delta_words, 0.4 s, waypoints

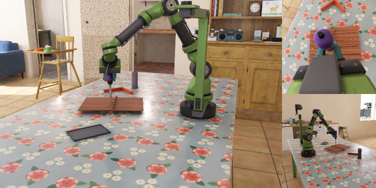R -148 265 1253, -9 70 71, 99 1 12, 30. Camera 426, 0 27 96, 100 0 0

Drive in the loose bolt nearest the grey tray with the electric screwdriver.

R right 5 down 7 near 1 tipaway 0 close 30
